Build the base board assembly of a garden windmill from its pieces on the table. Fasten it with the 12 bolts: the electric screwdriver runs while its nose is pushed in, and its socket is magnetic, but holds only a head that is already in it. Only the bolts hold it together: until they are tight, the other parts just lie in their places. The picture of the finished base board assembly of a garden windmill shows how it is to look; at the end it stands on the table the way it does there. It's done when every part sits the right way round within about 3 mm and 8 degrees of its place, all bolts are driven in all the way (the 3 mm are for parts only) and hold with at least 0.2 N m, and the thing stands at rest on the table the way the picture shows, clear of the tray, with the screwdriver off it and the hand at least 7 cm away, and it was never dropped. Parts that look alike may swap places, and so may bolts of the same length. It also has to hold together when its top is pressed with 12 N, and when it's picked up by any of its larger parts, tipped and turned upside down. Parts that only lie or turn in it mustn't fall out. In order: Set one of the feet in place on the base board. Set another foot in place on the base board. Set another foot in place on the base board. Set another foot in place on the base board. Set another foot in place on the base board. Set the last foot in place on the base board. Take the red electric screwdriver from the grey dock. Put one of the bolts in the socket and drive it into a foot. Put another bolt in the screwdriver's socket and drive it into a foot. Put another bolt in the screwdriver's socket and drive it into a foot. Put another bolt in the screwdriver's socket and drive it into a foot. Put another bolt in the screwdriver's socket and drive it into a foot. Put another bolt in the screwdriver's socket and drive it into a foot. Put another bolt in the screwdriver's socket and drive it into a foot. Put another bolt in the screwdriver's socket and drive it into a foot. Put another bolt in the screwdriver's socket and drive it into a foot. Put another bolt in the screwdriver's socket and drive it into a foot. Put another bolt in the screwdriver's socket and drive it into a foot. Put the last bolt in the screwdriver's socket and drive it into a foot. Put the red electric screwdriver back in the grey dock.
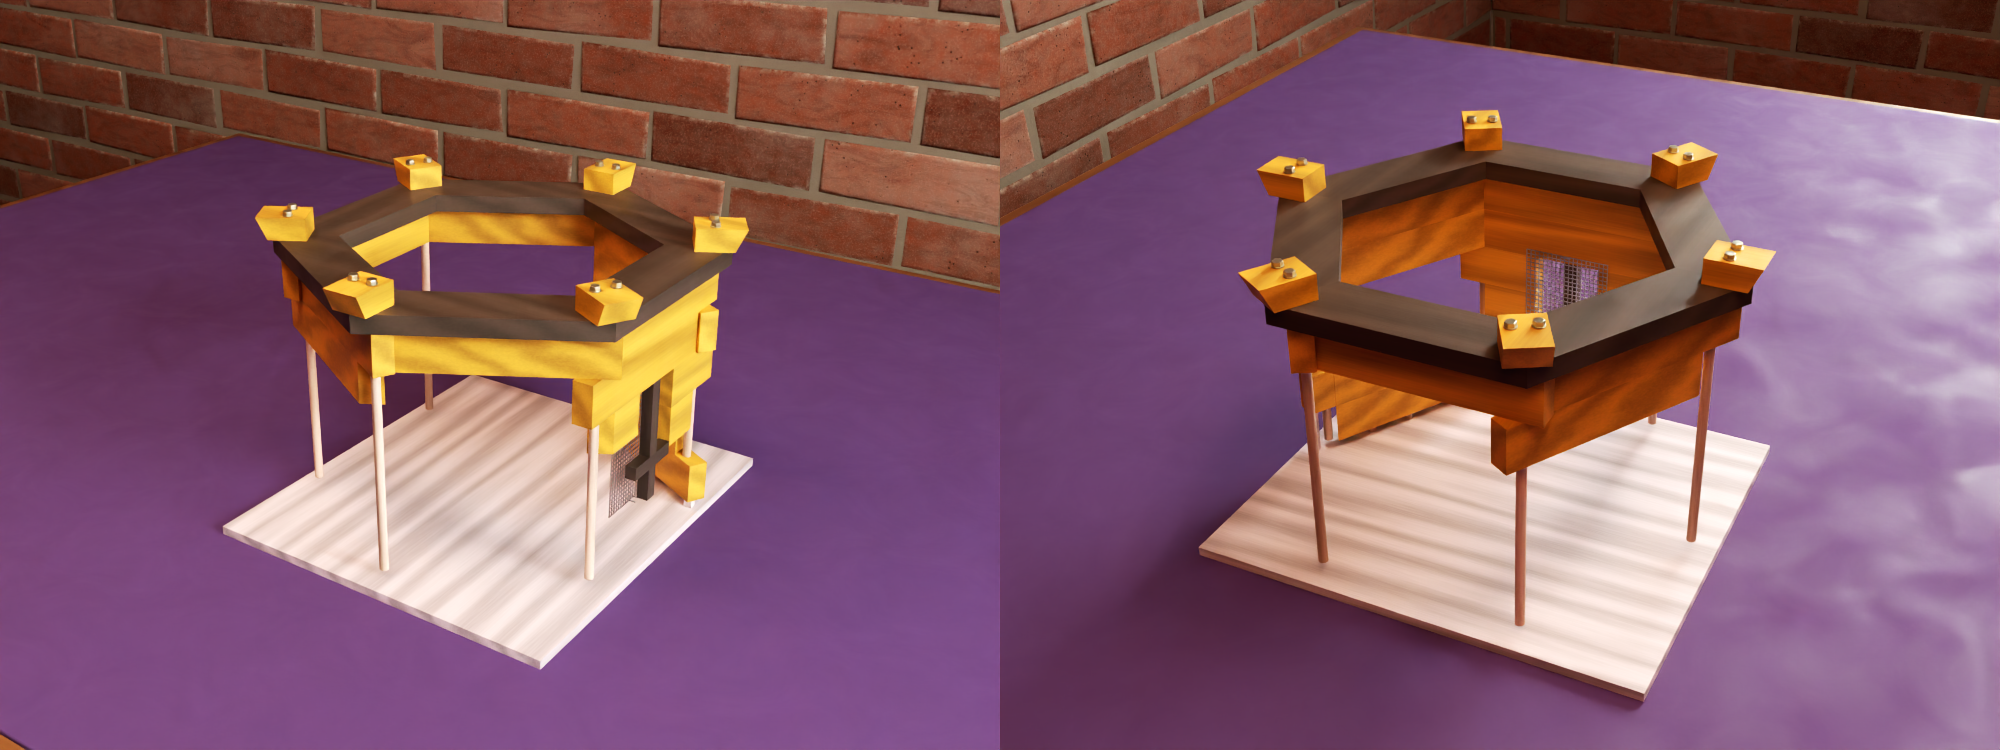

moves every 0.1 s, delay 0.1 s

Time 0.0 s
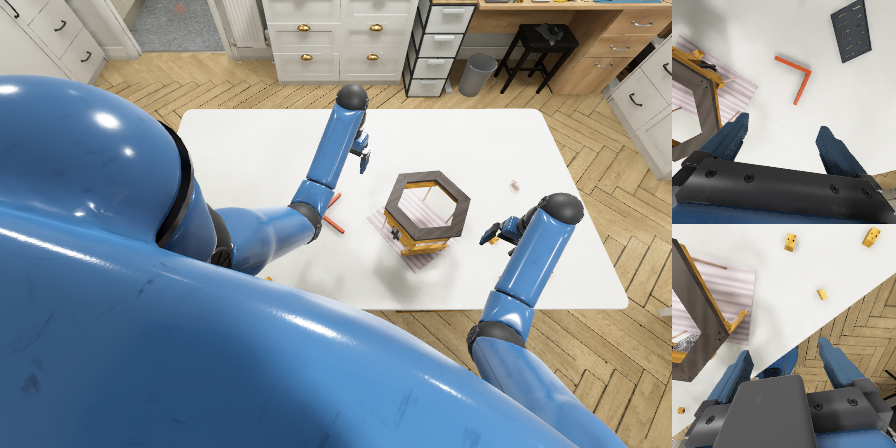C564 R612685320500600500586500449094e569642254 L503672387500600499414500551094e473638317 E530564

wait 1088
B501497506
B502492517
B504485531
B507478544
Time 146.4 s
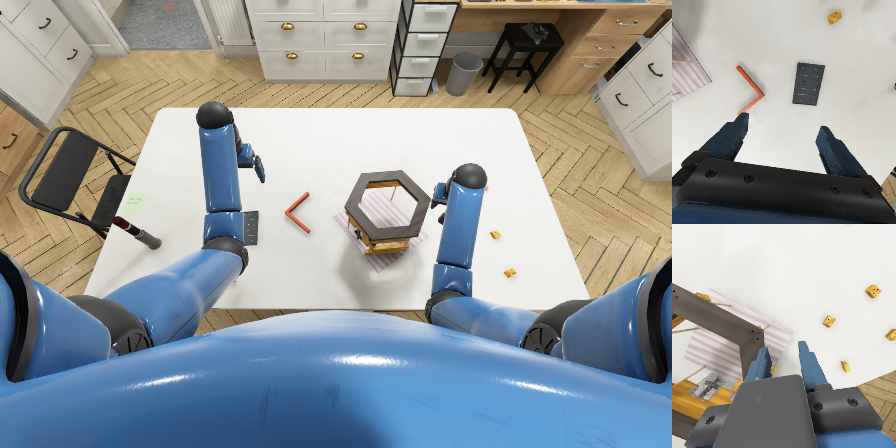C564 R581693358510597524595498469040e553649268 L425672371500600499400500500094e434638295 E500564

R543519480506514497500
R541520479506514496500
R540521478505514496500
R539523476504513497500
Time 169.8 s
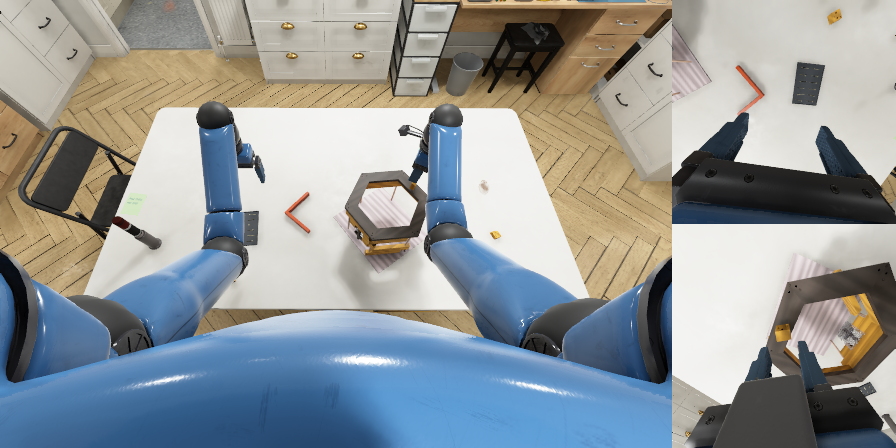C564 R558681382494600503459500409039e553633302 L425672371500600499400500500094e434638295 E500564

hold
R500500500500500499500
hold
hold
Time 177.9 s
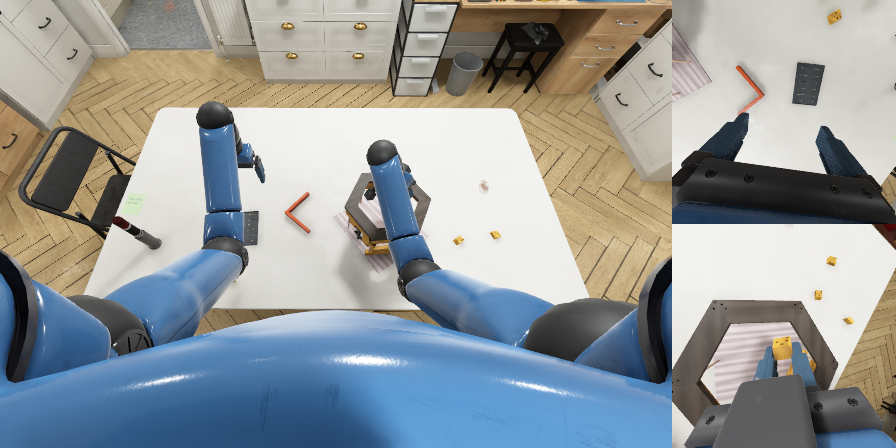C564 R550686366547588506564471429023e539643285 L425672371500600499400500500094e434638295 E500564

R494500488489471485500
R493499488489472485500
R493499488489473484500
R493499488488473483500
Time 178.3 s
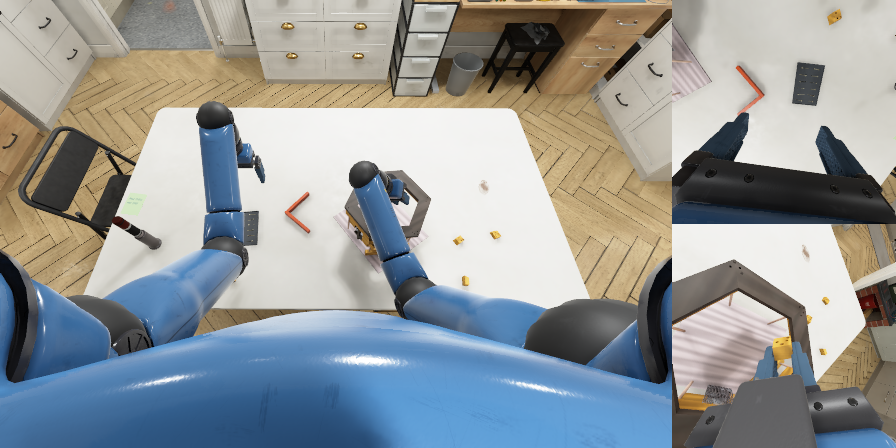C564 R546686360562577518578443473023e537647276 L425672371500600499400500500094e434638295 E500564

R492500488487473483500
R492500488487474483500
R491500488488475482500
R491499488488476481500
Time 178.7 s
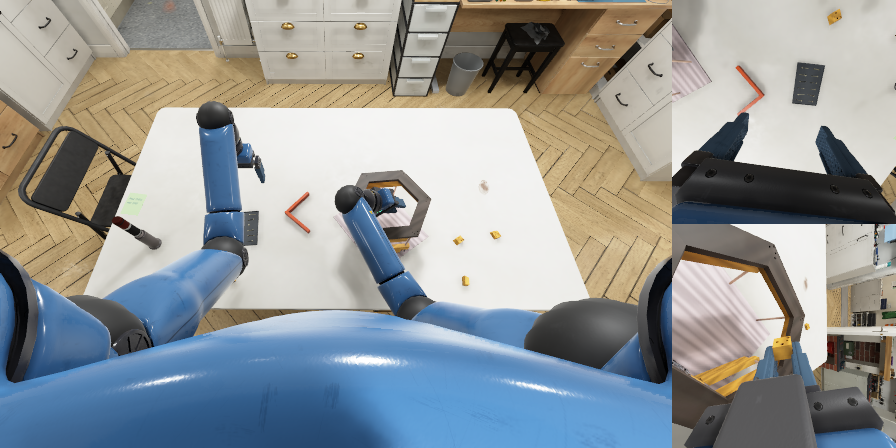C564 R543686355571563531562423516023e538649267 L425672371500600499400500500094e434638295 E500564

R492499489487476480500
R492499489487476479500
R491499489488477479500
R491499489488478478500
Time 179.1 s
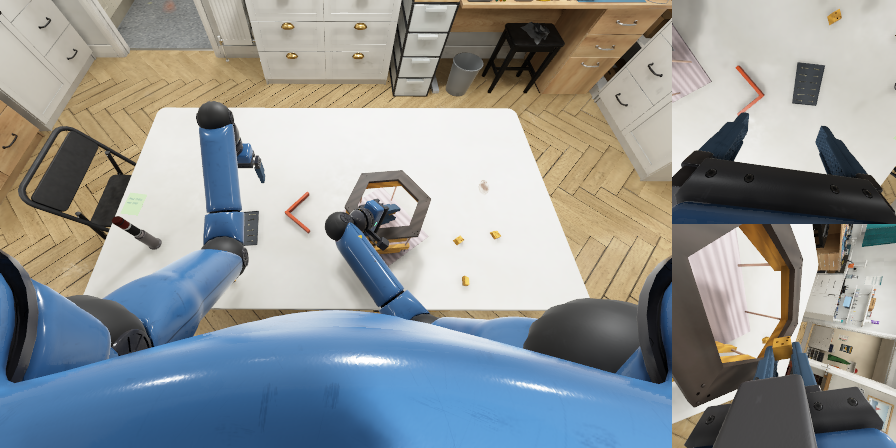C564 R539685350574548547524416548023e540651258 L425672371500600499400500500094e434638295 E500564

R491499488488479477500
R490499488488479476500
R490499489489480475500
R490499489490481474500
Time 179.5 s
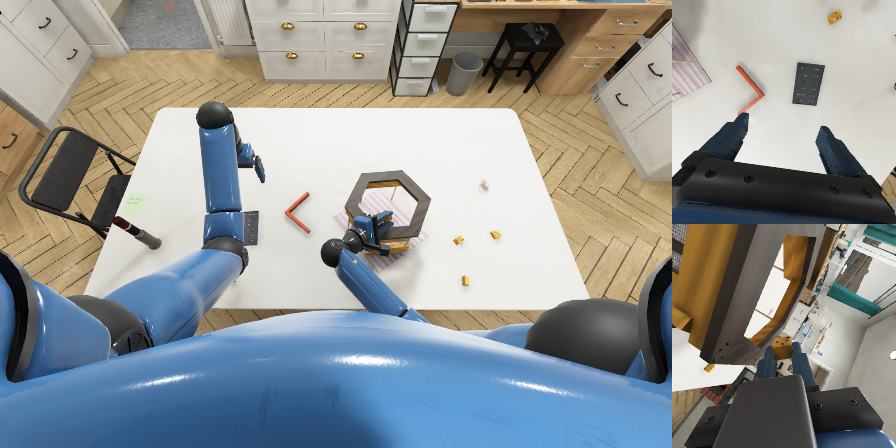C564 R534685345570532564476426563023e545652250 L425672371500600499400500500094e434638295 E500564

R489499490490481474500
R489499489491482473500
R488499489492483473500
R488499489493484472500
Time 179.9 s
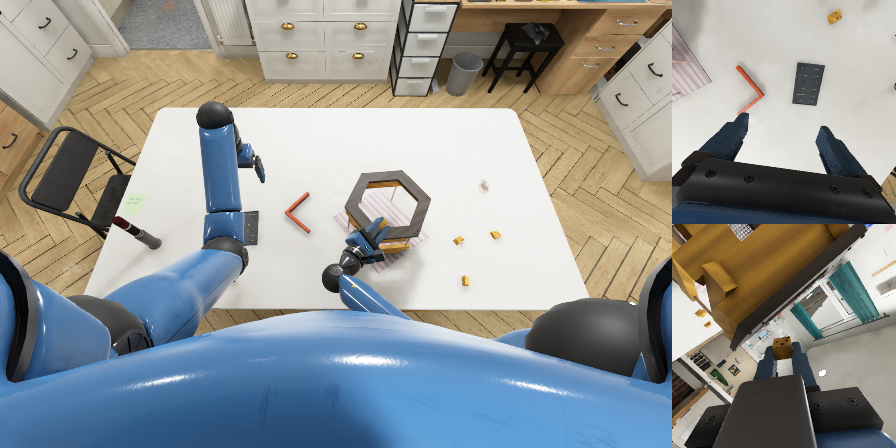C564 R530685340562518577438450561023e551652244 L425672371500600499400500500094e434638295 E500564

R488499489494485472500
R490502490495487476500
R492506492496490481500
R495509495498493487500
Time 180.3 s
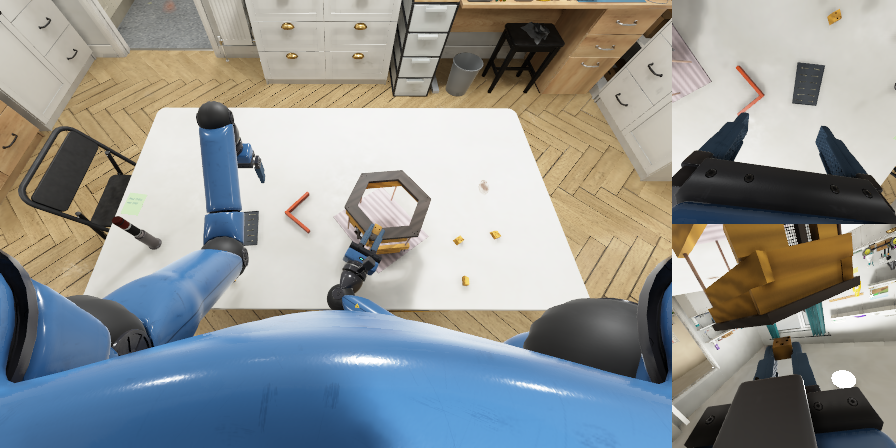C564 R524685335546503589412490546023e556651241 L425672371500600499400500500094e434638295 E500564

R497510497499496493500
R499508498499499497500
R499506499
R500503500
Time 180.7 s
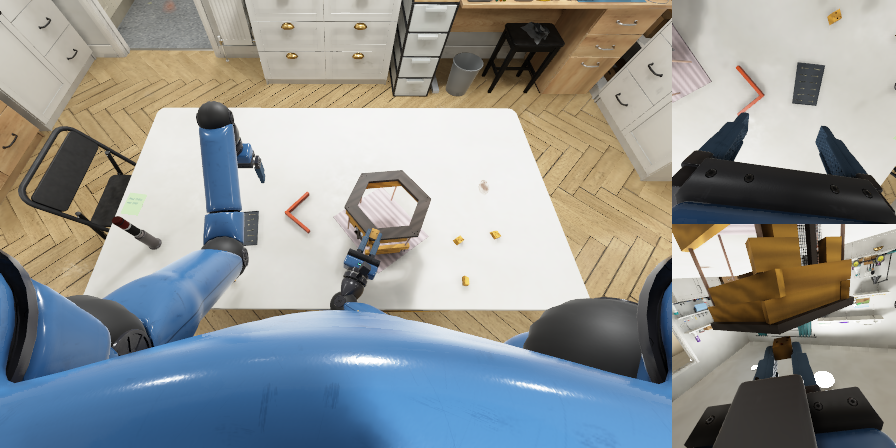C564 R523689334541500591409500541023e557651240 L425672371500600499400500500094e434638295 E500564

hold
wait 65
R500500500
R500501500
R500503500
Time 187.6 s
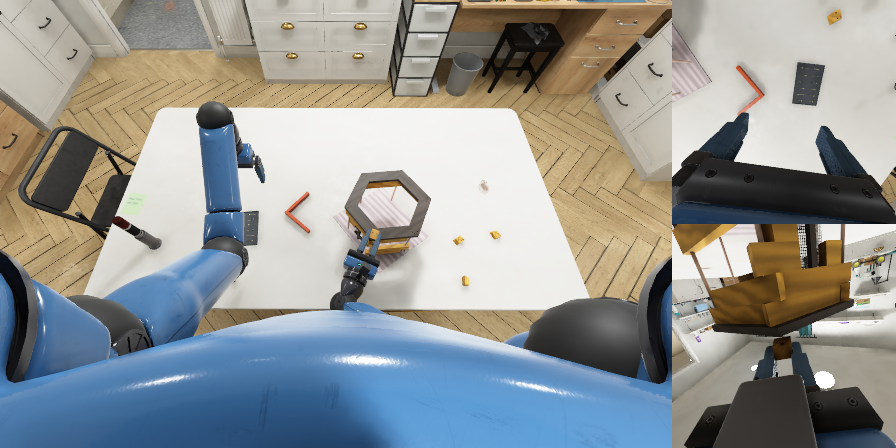C564 R523690334541500591409500541023e557651241 L425672371500600499400500500094e434638295 E500564

R500504500
R500505500
R500505500
R500504500
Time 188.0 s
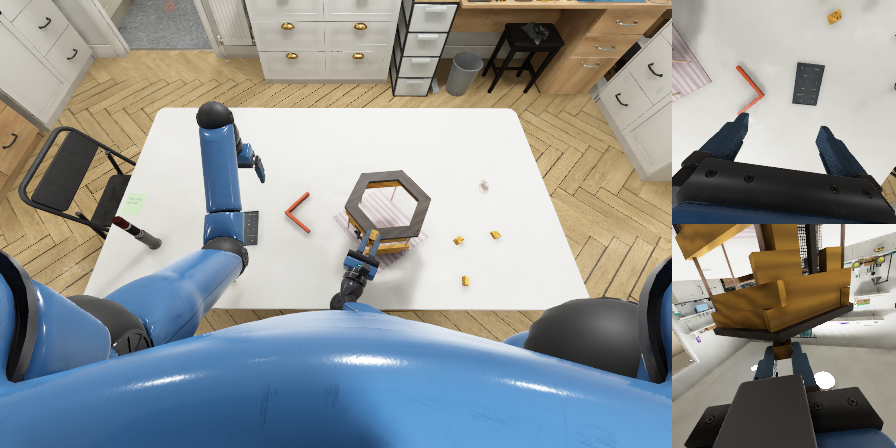C564 R523692334541500591409500541023e556651241 L425672371500600499400500500094e434638295 E500564

R500503500
R500502500
hold
R500502500
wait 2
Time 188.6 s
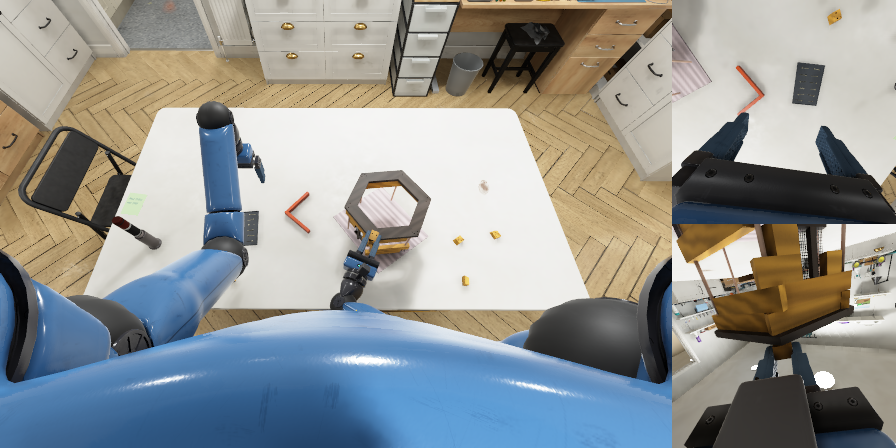C564 R523693334541499591409500541023e555652242 L425672371500600500400500500094e434638296 E500564

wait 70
R500502500499499501517
hold
hold
hold
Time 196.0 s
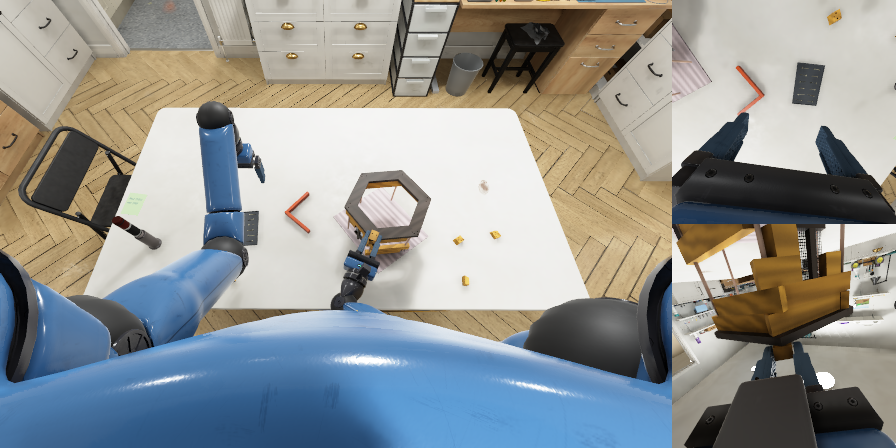C564 R523693334541500591409499541035e555651242 L425672371500600500400500500094e434638296 E500564

R499500500500500500500
R500499499
R500499499
hold
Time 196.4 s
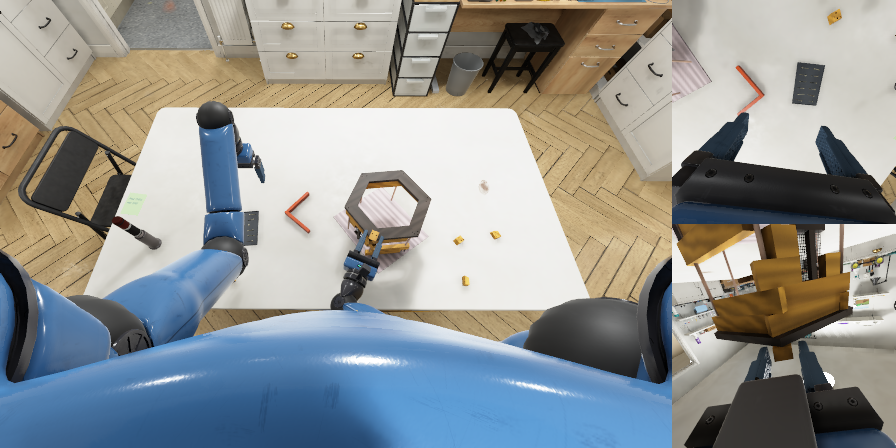C564 R523693334541500591409500541040e555651241 L425672371500600499400500500094e434638295 E500564

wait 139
R500499500 L500500499500499500460
R500496500 L499503497500496501460
R500491500 L497508493499492502460
R500485500 L494514486498485503460
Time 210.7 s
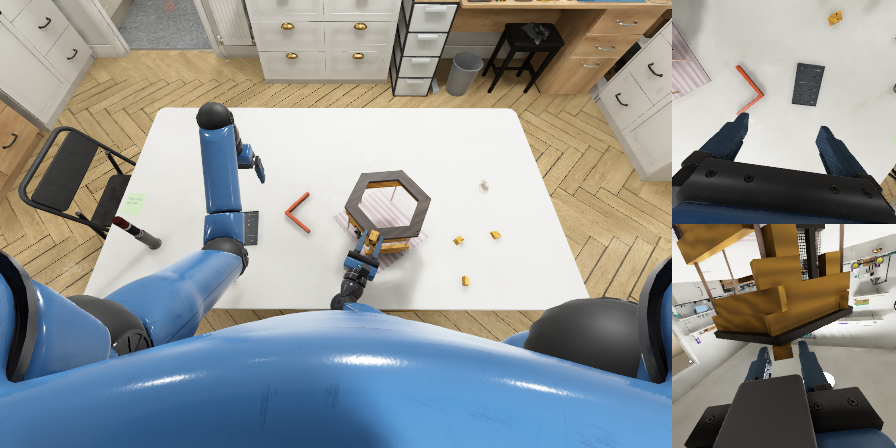C564 R523693334541500591409500541040e556651241 L425672371500600499400500499094e434638295 E500564

R501479499 L492519479498478504463
R502475500500501502500 L490523475499473505500
R504473501501502506500 L488526473498469507500
R509473503502503512500 L487527471498468508500
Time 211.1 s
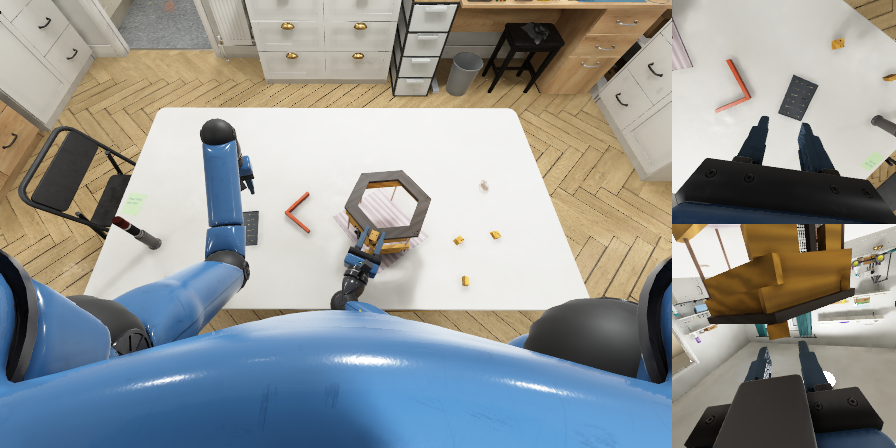C564 R524684334541501591409498541040e559651239 L422681362494600496406493467040e435642288 E500564

R515474506502504519500 L486528471499468508500
R521477508503506525500 L486529471500468509500
R524479509505507529500 L487529470500468509500
R526480509506508531500 L486530470501468510500
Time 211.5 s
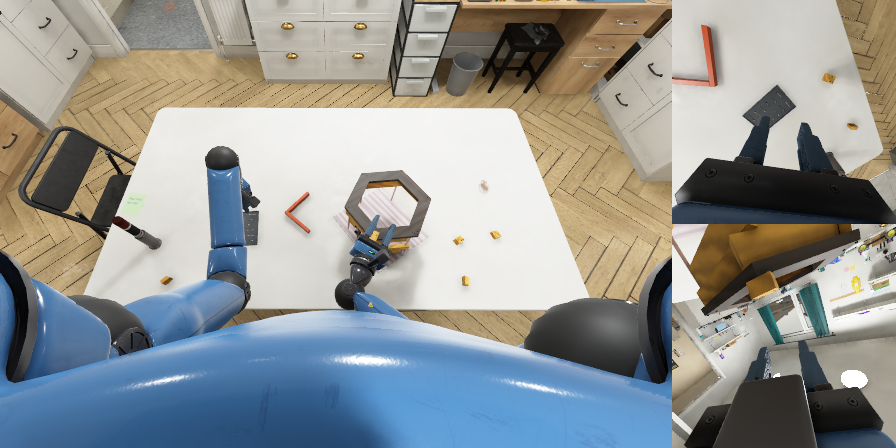C564 R530673337546510588416473547040e563650234 L416693350486598489434482427040e435647278 E500564

R526479510507509531500 L486530470502469511500
R526478510509509530500 L486531469502469512500
R526477510510509530500 L487532468503470512500
R526477510511509530500 L487532469504470513500
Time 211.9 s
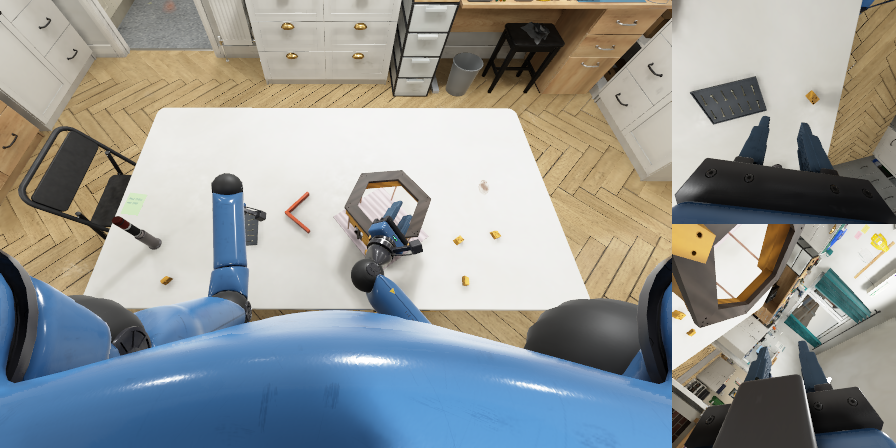C564 R541664341548523584445434550040e562649229 L409707336476595482479477405040e436649268 E500564

R526476511512509529500 L486532468505470513500
R526476512513509528500 L486531468505470514500
R527475512515509528500 L486530468505472514500
R528474512516509528500 L487527471506475513500
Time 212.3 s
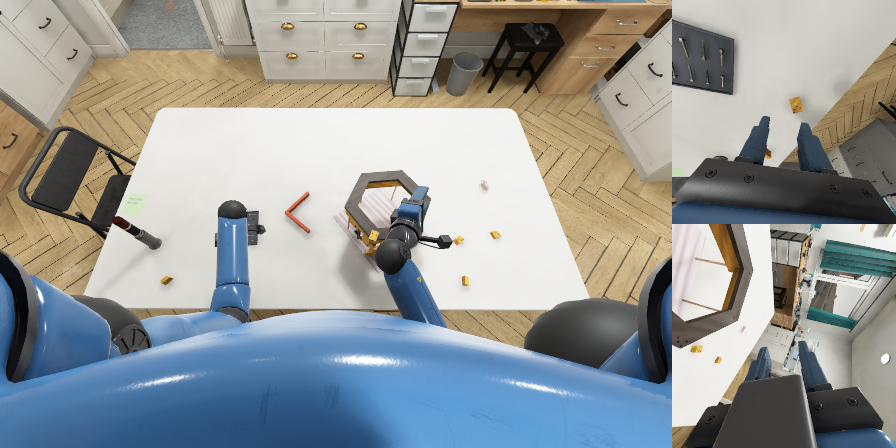C564 R552655346548530583482411543040e557649226 L404719324469592476522482404040e437651260 E500564

R528474512517509527500 L488524474506479511500
R527473511517508526500 L492516482504486508500
R528472511518508526500 L496510489502492505500
R529471513520507526500 L499504496501496503500
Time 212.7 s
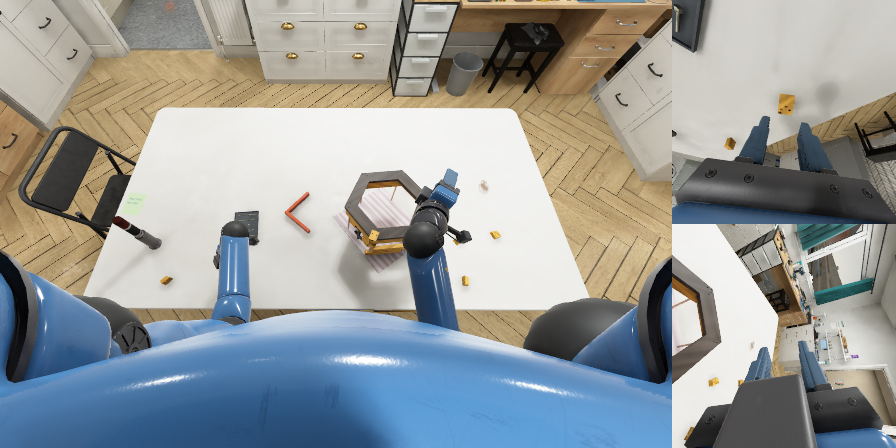C564 R565642352545529584531406516040e551650227 L398731311461587470557497418040e438652256 E500564

R530471514520507525500
R531469513521506524500
R531468513522505524500
R531468514522504524500
